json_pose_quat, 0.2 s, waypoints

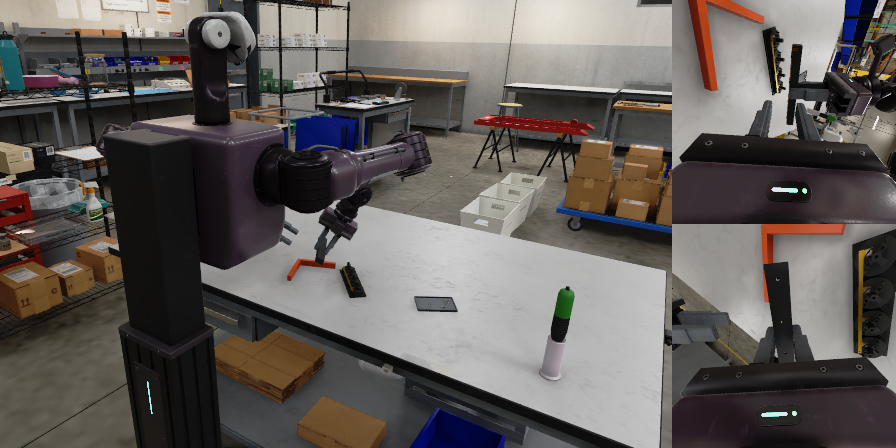R 486 22 122, -27 42 -87, 45 -74 -50, 22. L 448 112 152, 37 -78 -50, 22 -45 86, 32. Base. Camera -654 -758 719, 79 51 -35, 55 -84 2
{"right": {"position": [0.486, 0.022, 0.122], "rotation": [0.248, -0.930, -0.260, 0.074], "gripper": 0.022}, "left": {"position": [0.448, 0.112, 0.152], "rotation": [0.487, 0.845, 0.191, 0.106], "gripper": 0.032}, "base": [0.000, 0.000, 0.000]}

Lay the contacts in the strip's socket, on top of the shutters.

{"right": {"position": [0.543, -0.018, 0.091], "rotation": [0.228, -0.908, -0.341, 0.086], "gripper": 0.010}, "left": {"position": [0.436, 0.136, 0.169], "rotation": [0.487, 0.846, 0.191, 0.106]}, "base": [0.000, 0.000, -0.001]}
